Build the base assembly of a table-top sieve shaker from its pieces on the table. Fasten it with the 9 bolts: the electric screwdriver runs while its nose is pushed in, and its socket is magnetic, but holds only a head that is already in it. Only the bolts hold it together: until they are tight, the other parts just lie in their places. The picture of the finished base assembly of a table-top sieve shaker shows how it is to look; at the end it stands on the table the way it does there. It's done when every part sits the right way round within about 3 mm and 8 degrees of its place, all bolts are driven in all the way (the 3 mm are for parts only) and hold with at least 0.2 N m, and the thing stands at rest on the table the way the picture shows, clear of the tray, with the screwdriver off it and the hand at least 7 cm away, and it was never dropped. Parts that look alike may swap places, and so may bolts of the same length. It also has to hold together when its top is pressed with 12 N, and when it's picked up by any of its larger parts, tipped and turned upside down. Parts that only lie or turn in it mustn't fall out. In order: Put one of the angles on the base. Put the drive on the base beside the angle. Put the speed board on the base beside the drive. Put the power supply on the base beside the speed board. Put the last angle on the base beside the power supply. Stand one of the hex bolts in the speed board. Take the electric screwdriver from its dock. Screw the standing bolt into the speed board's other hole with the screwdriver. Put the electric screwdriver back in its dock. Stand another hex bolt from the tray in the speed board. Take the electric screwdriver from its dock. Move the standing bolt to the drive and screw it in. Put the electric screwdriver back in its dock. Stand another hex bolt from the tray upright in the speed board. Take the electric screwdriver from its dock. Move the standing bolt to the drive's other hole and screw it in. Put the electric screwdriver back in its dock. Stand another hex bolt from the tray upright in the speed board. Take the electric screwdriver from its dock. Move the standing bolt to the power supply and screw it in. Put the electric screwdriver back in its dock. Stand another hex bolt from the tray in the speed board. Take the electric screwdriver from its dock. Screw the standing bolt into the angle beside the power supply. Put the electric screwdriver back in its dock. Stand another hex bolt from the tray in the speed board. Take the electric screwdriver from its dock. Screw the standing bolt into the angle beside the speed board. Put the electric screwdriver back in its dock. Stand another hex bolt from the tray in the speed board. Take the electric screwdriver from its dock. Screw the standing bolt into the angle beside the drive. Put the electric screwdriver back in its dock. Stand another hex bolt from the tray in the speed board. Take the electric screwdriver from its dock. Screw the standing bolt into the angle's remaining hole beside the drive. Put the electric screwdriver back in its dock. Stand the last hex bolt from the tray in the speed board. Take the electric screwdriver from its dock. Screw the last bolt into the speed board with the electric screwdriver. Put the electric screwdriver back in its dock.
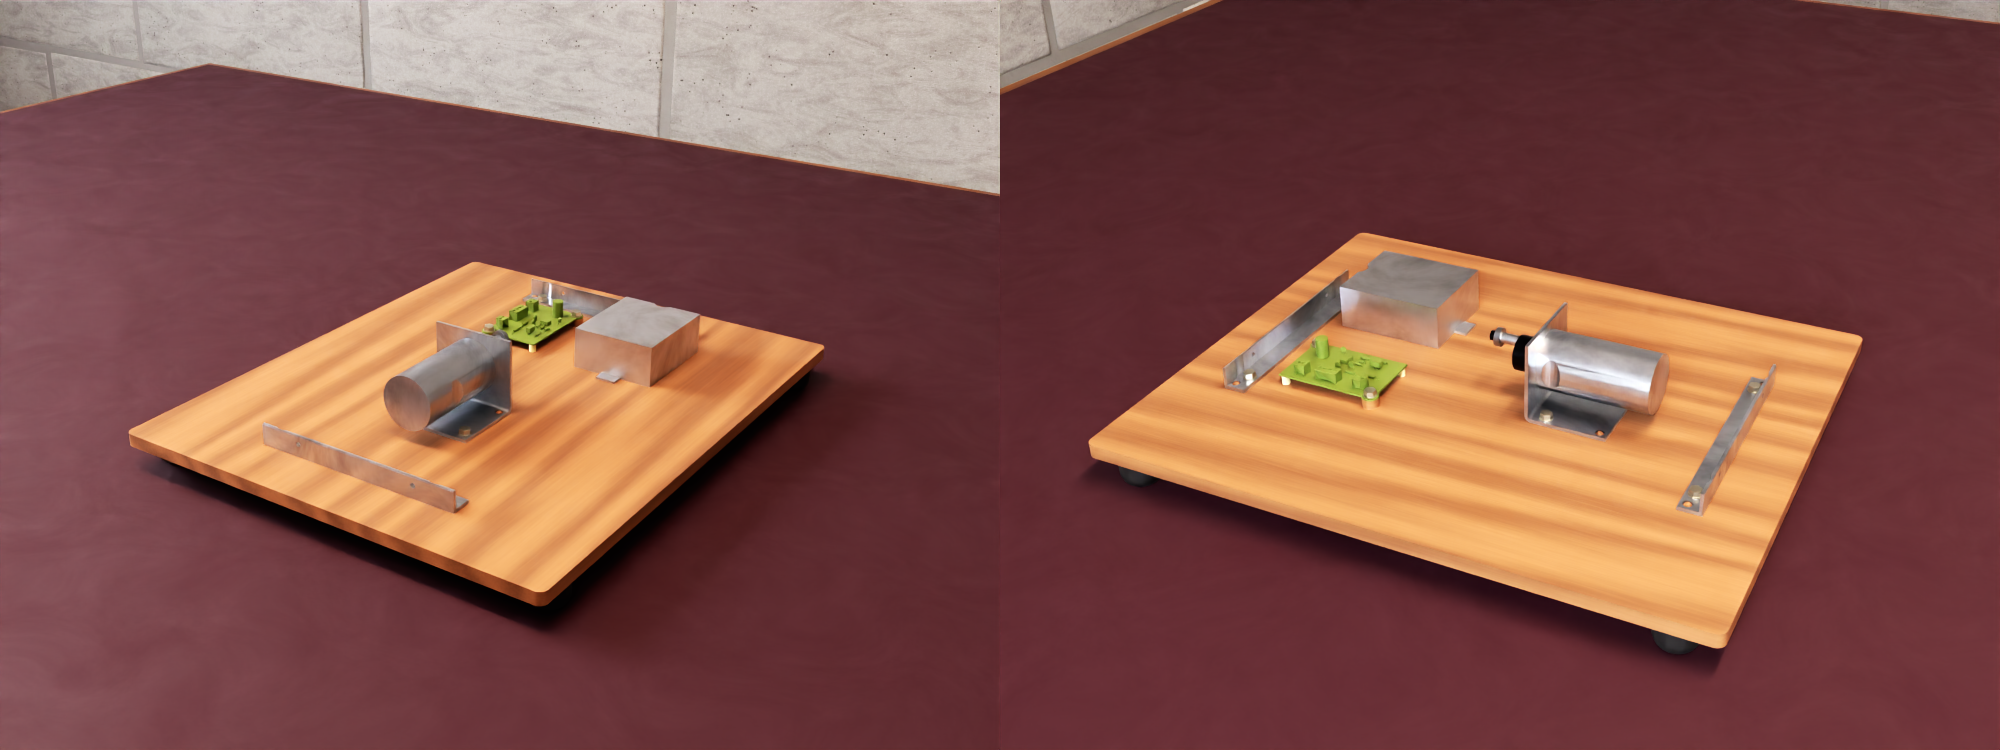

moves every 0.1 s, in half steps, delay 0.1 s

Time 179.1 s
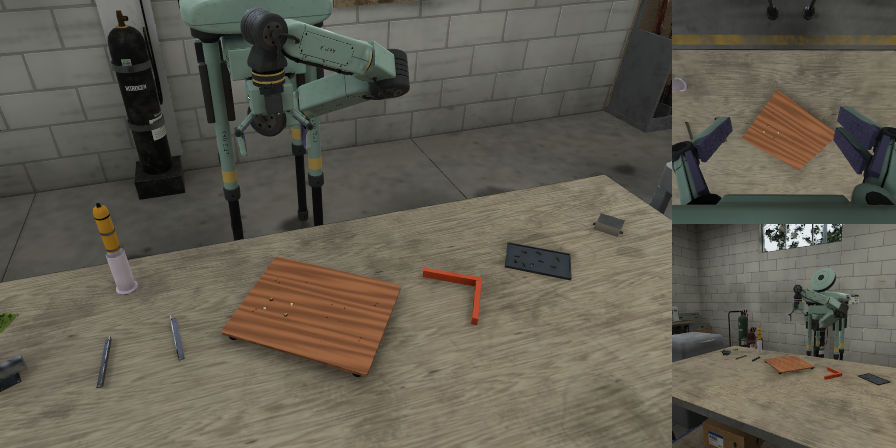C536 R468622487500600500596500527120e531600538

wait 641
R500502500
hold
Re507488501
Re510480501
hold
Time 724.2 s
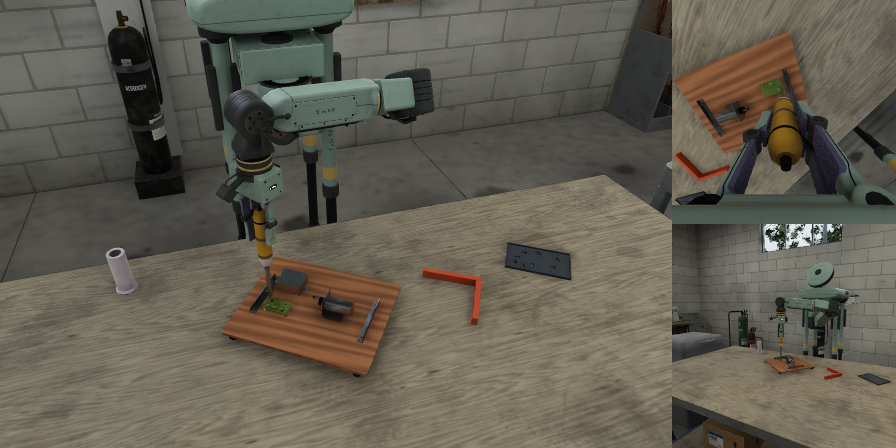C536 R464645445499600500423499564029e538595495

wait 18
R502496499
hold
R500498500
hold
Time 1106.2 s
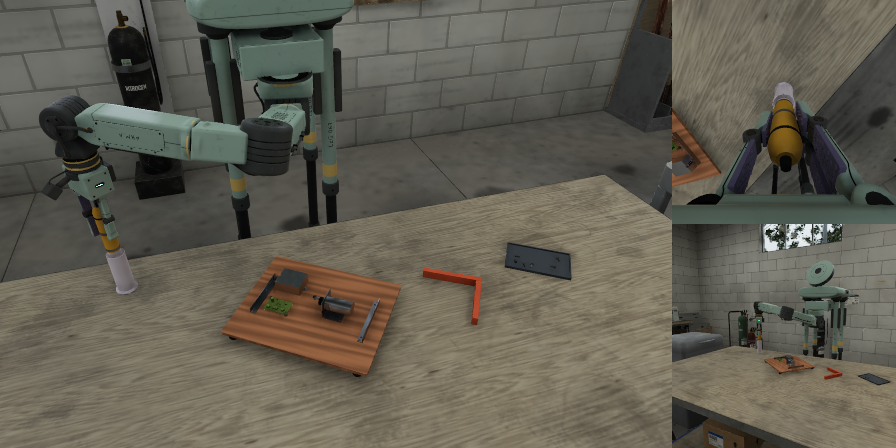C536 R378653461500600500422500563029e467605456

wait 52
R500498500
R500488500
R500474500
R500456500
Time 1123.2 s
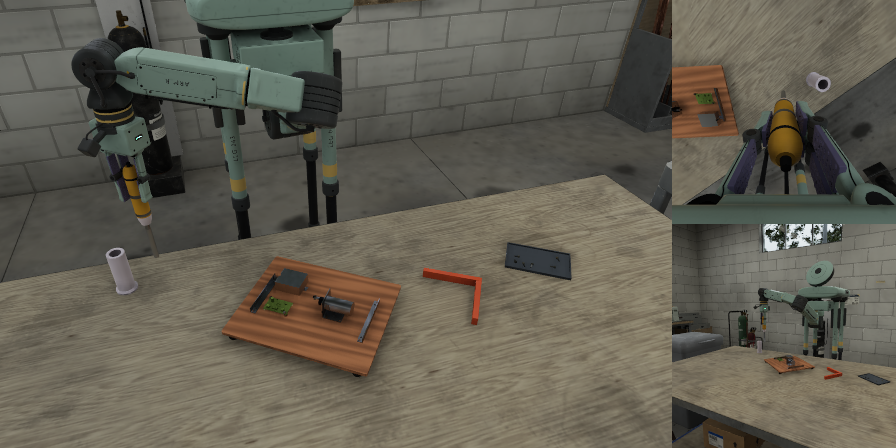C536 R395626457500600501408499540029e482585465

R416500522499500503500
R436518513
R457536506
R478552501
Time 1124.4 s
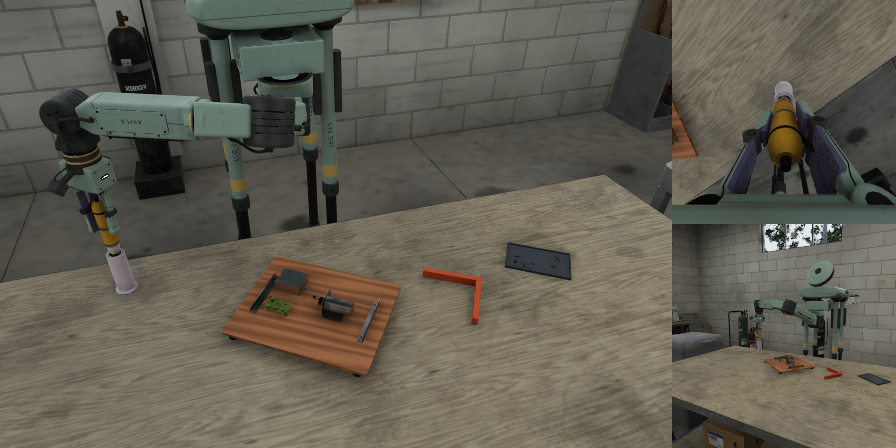C536 R379651461499600500408499540029e470596459

R500508500
R501506502
hold
hold
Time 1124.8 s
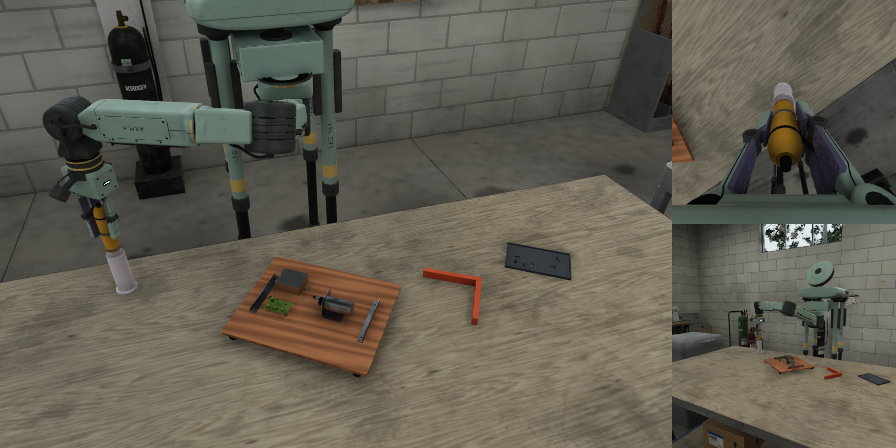C536 R379653461498600500408498540029e470596459

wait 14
R502502499499500498527
hold
hold
hold
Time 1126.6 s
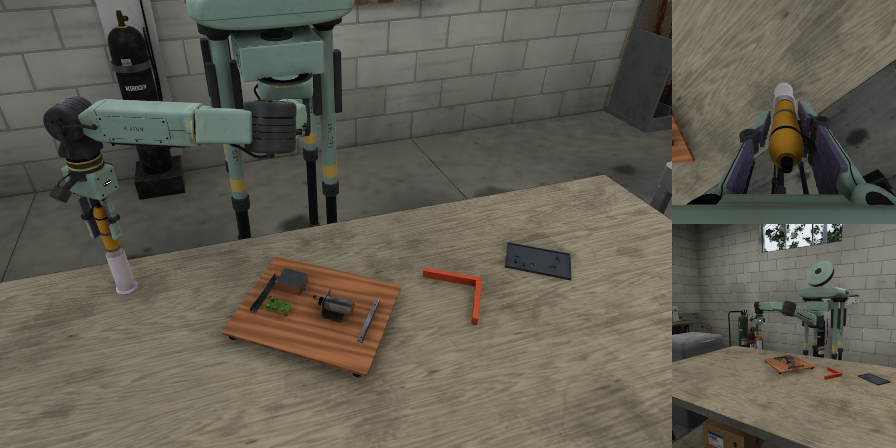C536 R379653460498600500408499540043e470596459

hold
hold
R500498500
R501490502
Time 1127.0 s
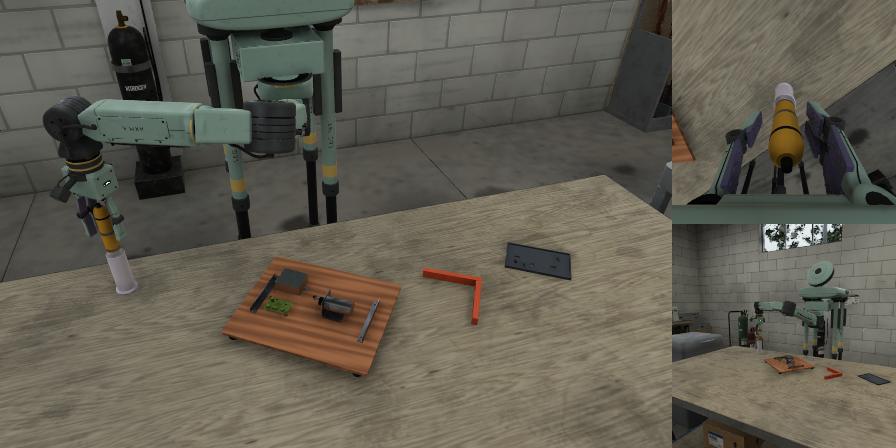C536 R379653460499600500408499540056e470596459

R501478502
R500462500
R497448499
R497436499
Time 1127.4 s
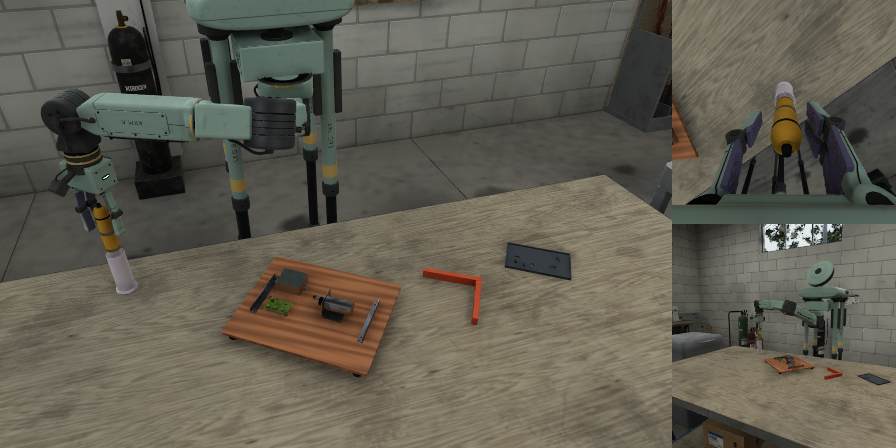C536 R379647461498600500408499540056e470593460

R499430498
R509432495502494499500
R522442494502488499500e514482508
R543460487502480499500e530506497
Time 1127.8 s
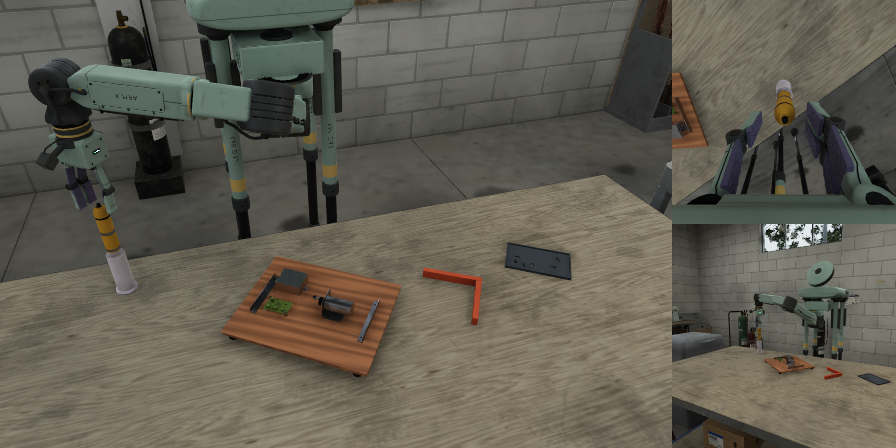C536 R380632460499600500407499537056e470587463

R561482482502470499460
R581500472503460498460e574510504
R593512470503454498460
R601518471506450499467
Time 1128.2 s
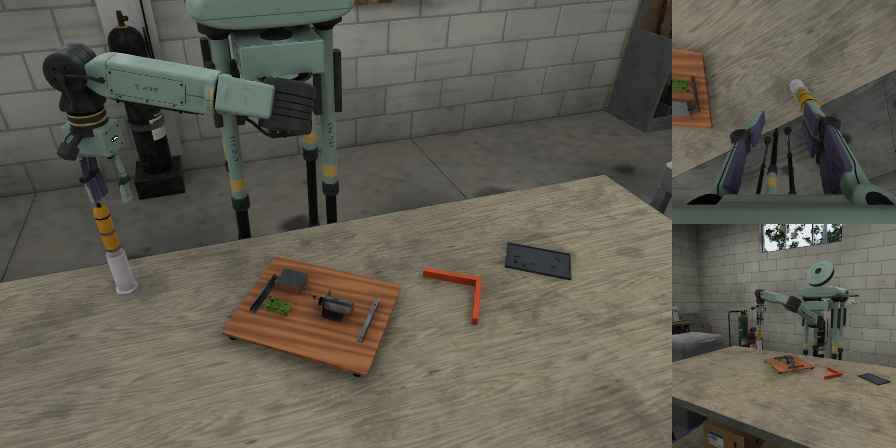C536 R395629455499600502401499513040e486589463

R598518474506452499500
R598518474504452500500
R598518474504450500500
R599516476504450500500
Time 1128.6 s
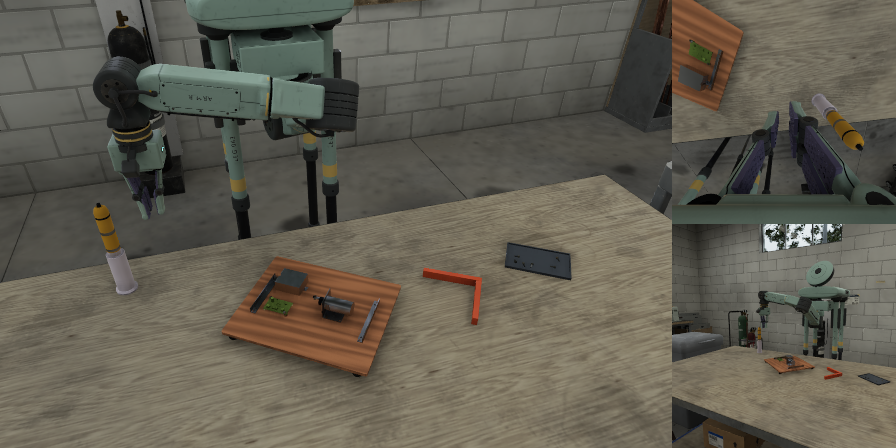C536 R419634448497600505404498471012e506590470

R601514475504452500500e581512541
R603514471504452500500
R600514469505452502500
R601514471505450502500
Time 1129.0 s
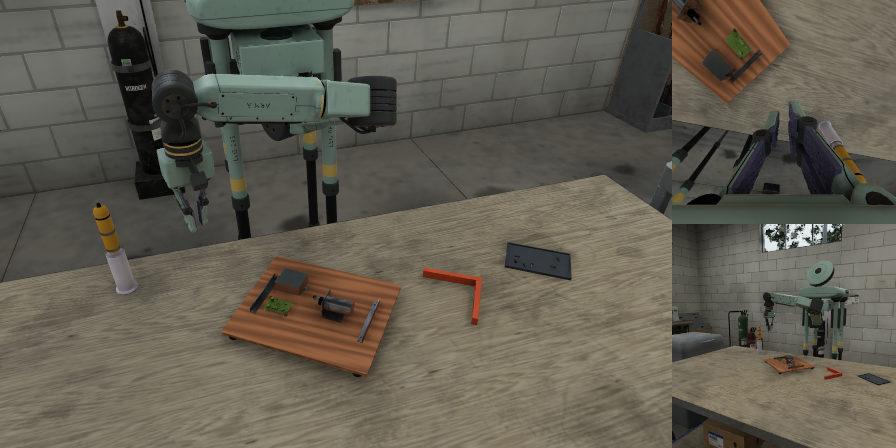C536 R438637442494600506418499442012e523593479

R599514476503452501500
R598518474503452501500
R589524475504456502500
R577542477501464502500
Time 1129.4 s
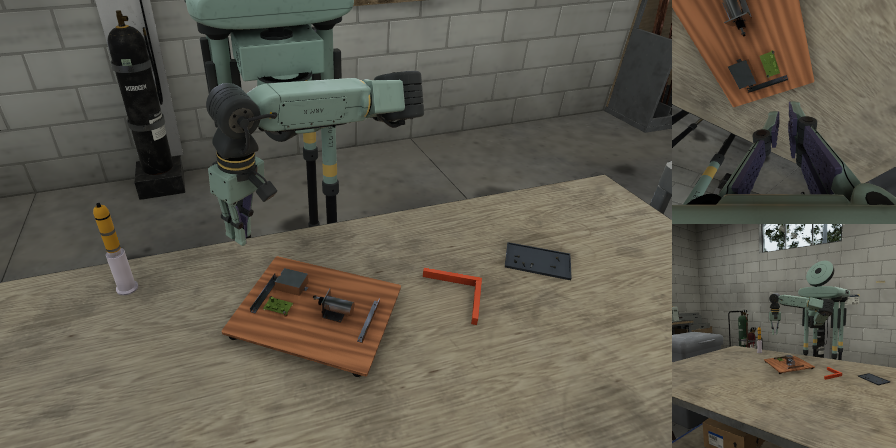C536 R459640436490599507445500417012e535595491

R557560484500474500500e532534523
R535578489500486500500
R522596490500492500500
R513606495
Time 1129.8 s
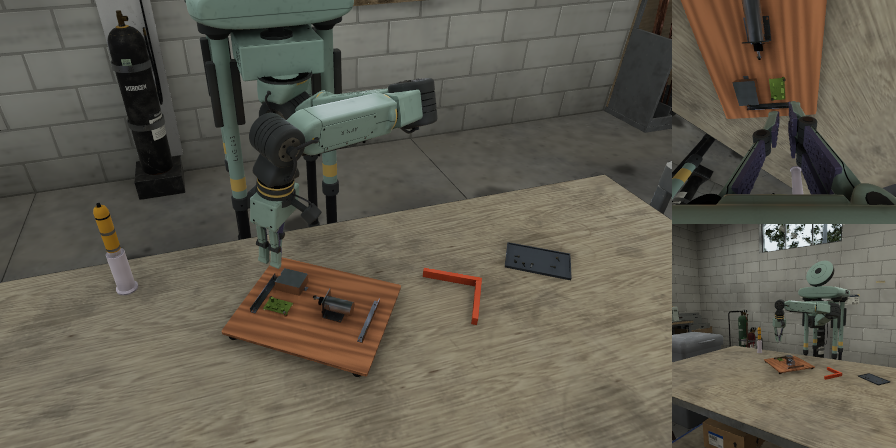C536 R471658433488599506460500408012e541604494

R508606502
R506590503
R504568502
R500542500
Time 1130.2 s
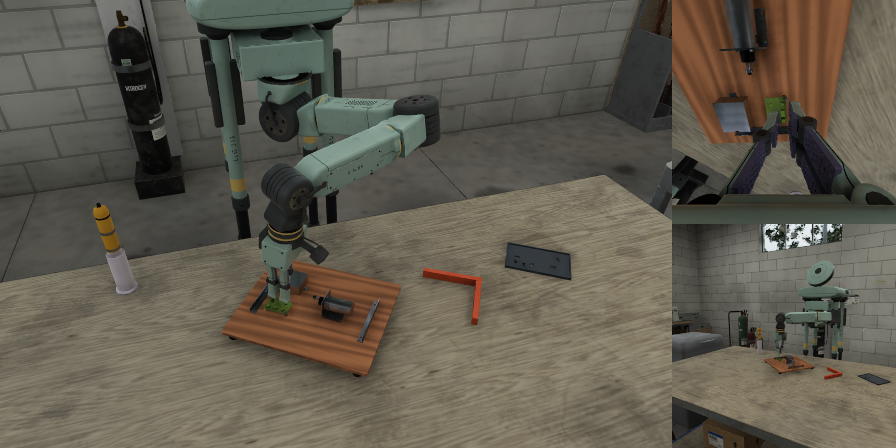C536 R472676433488599506460500408012e543612494

R500522500
R500510500
hold
hold
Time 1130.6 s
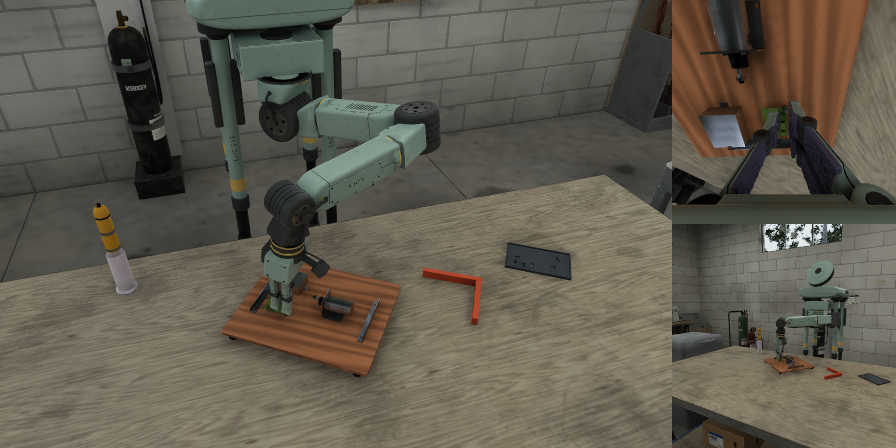C536 R472680433488599505460500408012e543614493

hold
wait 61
R503504498
R505508497
R508512498
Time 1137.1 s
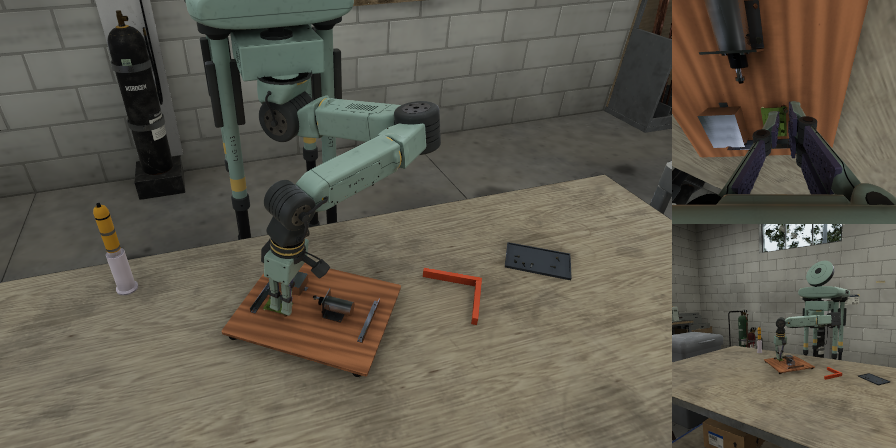C536 R473681432488599505460500408012e543614494

R510512497
R508510498
R503510498
R499510498
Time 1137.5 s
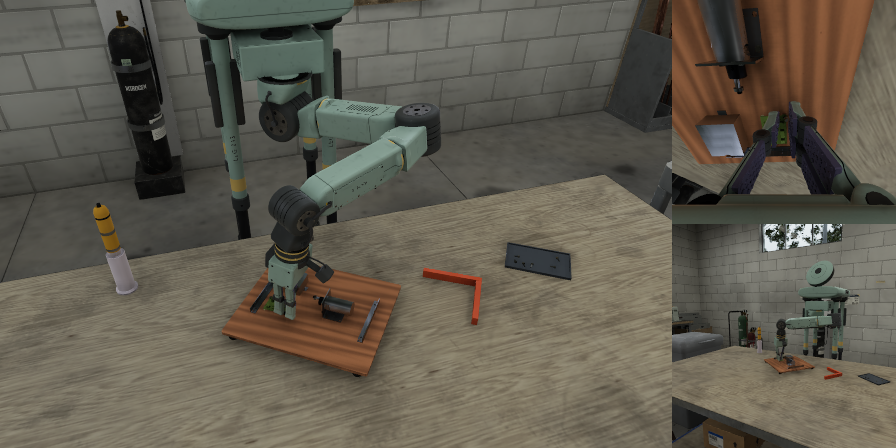C536 R474683432488599505460500408012e544615494

R499508498
R500506500
R500504500
hold
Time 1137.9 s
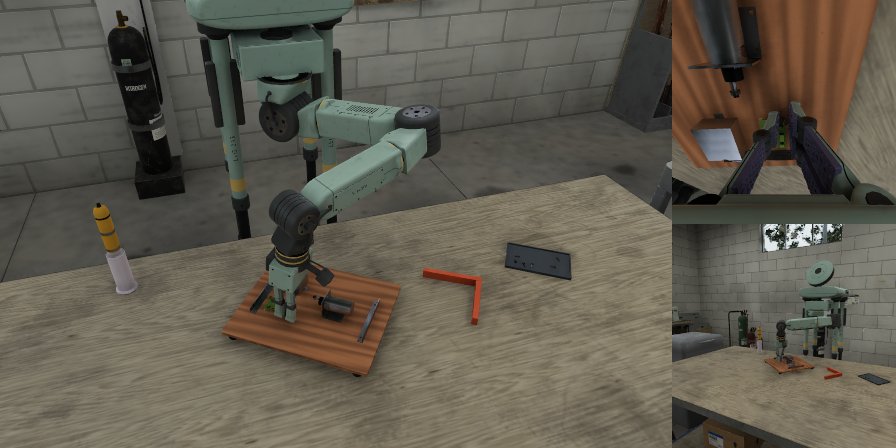C536 R474685432488599505460500408012e544616494

R500500500500500500495
hold
hold
hold
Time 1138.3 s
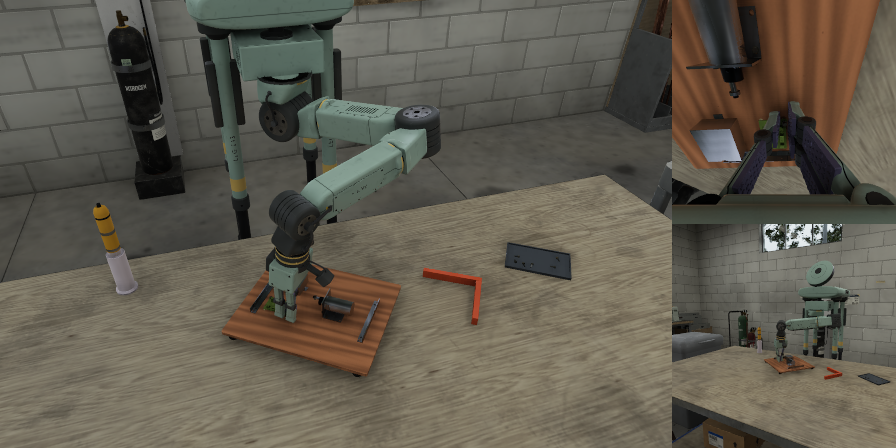C536 R474685432488599505460500408007e544616494

hold
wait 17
R500498500
R499496498
R497494499
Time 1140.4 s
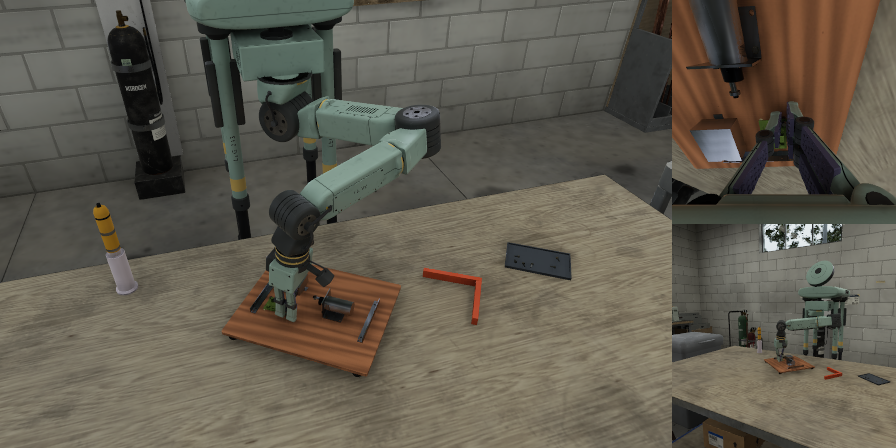C536 R474685432488599505460500408006e544616494

R498492501e500504500
R497490502
R497492502
R497492499
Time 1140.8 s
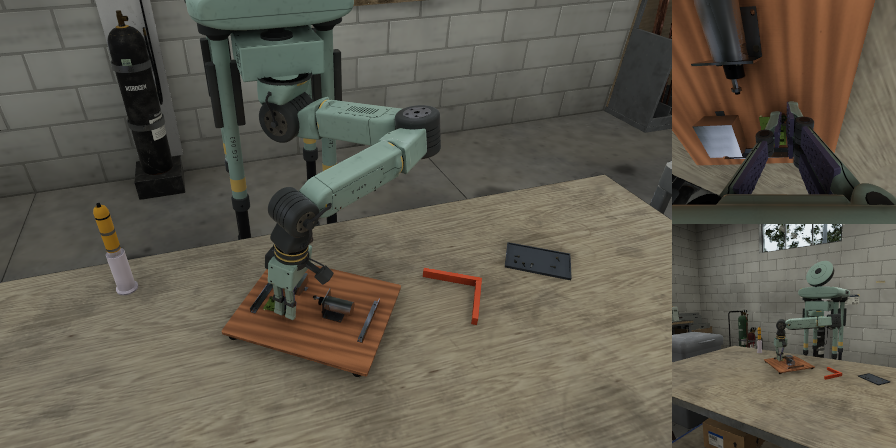C536 R473683432488599505460500408006e544616494

R499494498
R500496500
hold
hold
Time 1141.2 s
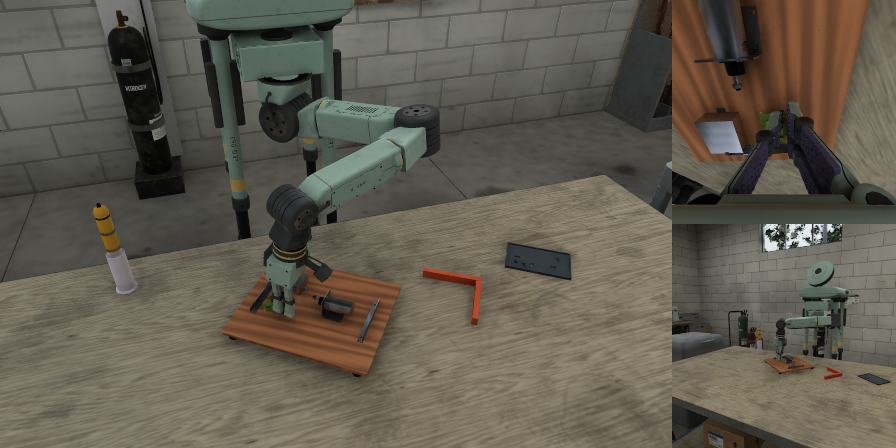C536 R473682432488599505460500408006e543615494

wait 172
R502502499498500501500
R504504500494500506500
R507506501494500506500
R504506500
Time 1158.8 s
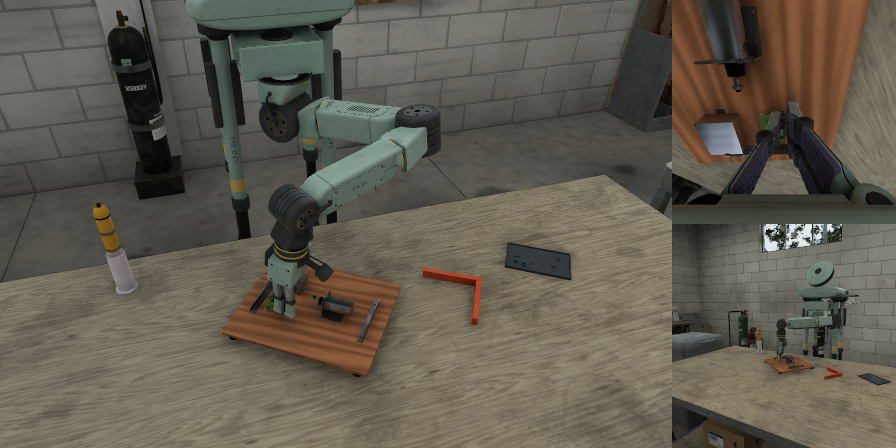C536 R474683432485599502460496408006e545617496

hold
hold
hold
hold
hold
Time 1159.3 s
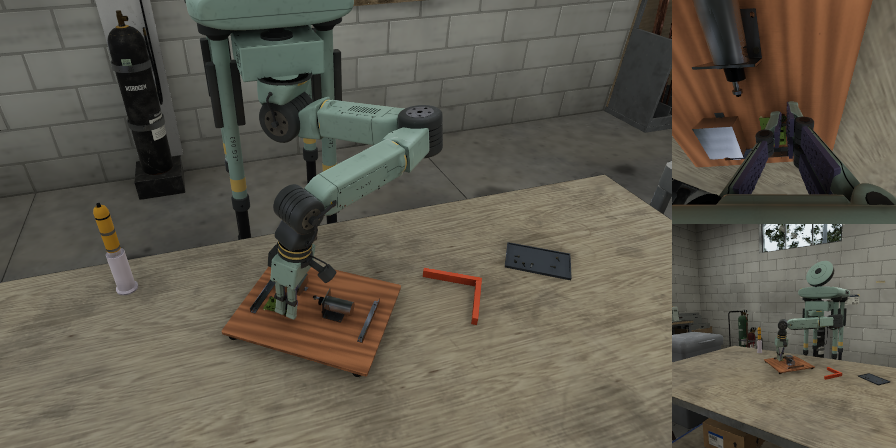C536 R474683432485599502460496408006e545617496

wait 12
R502504499
R502506499
R500506500
R500506500
R498508501
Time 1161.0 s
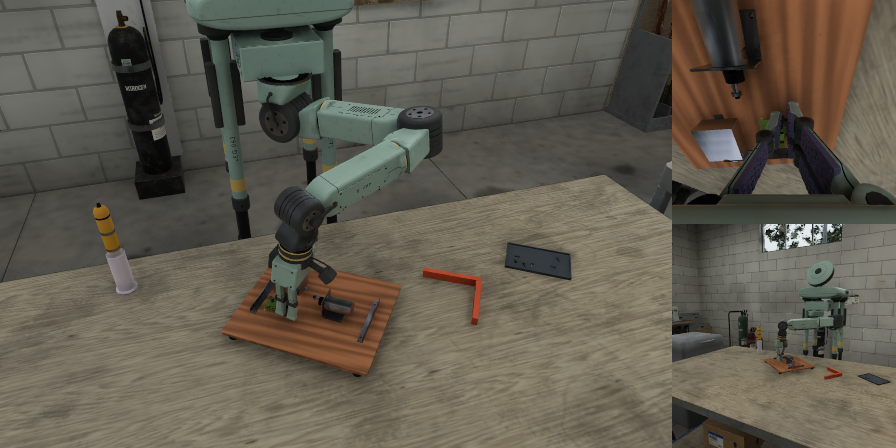C536 R475684432485599502460496408006e545617496

hold
R499508503
R501508502
hold
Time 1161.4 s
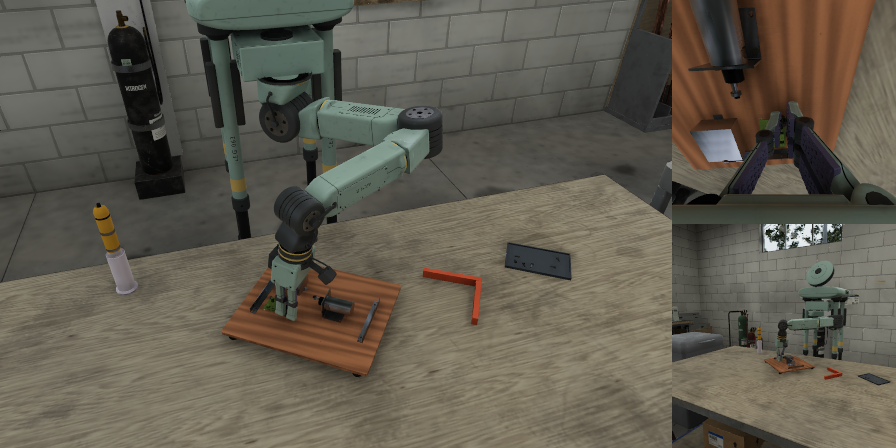C536 R474684432485599502460496408006e545618496

hold
hold
hold
hold
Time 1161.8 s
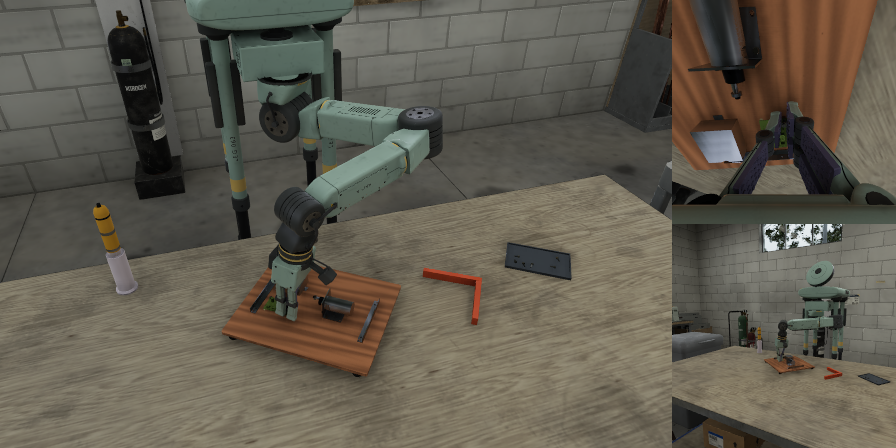C536 R474685432485599502460496408006e545618496

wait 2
R500500500
R500496500
R500490500
R500488500
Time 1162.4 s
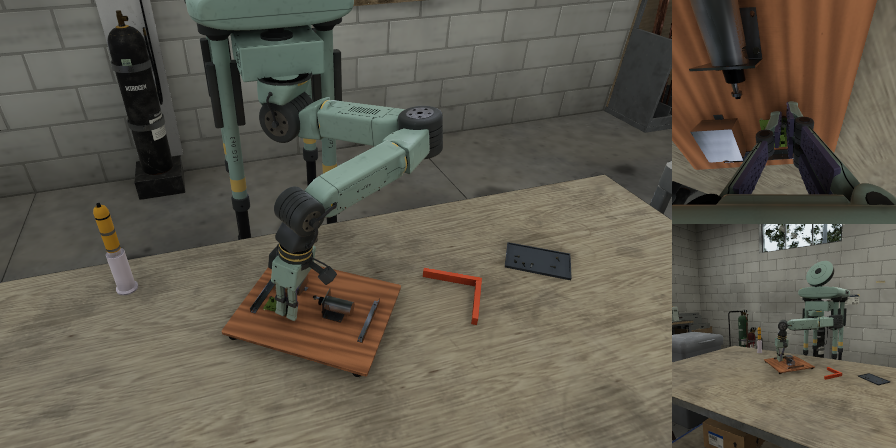C536 R474684432485599502460496408006e545617496

R499490498
R501492497
hold
hold
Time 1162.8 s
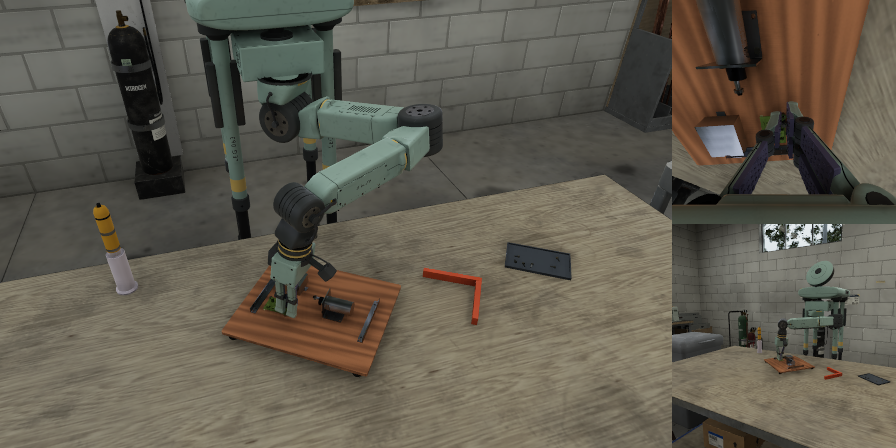C536 R475682432485599502460496408006e545616496

hold
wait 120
R500496500
R500492500499500498500
R502484499499500494500
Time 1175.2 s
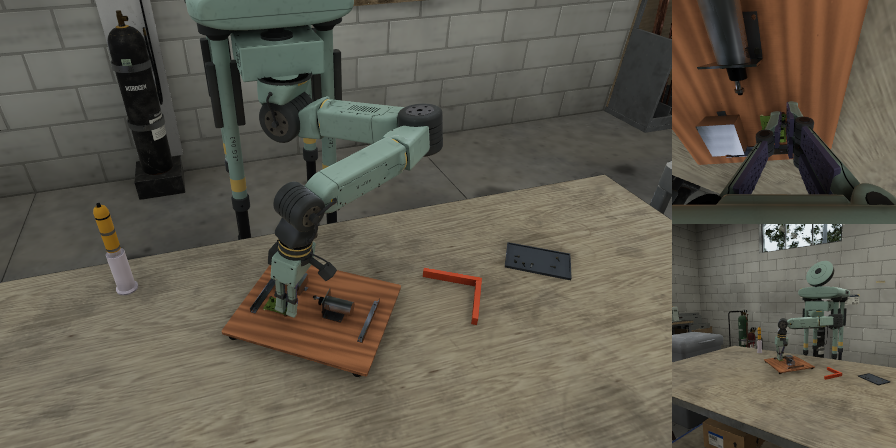C536 R475681432486599502460496408006e545616496

R506478494495500487500
R513472486491498475500
R521468477487498466500
R533472465482498453500
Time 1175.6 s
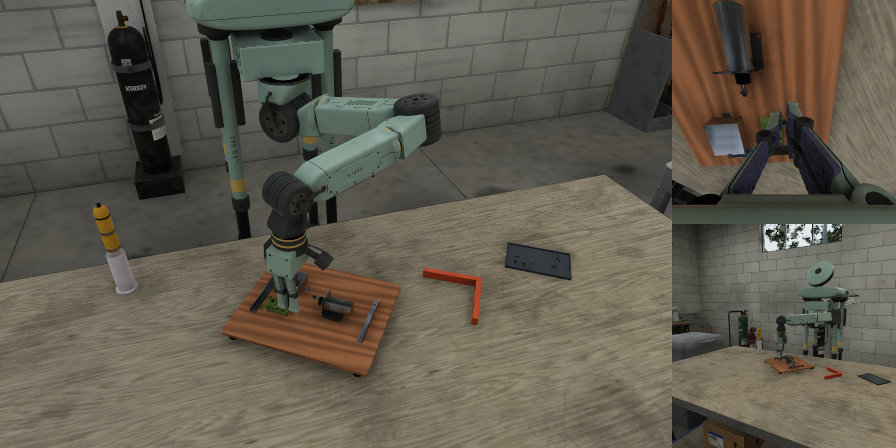C536 R477675429503600496461497408006e541606493

R543480455479496443500
R550488446480496440500e448470449
R554492442479496438500e450496444
R556496441479496438500
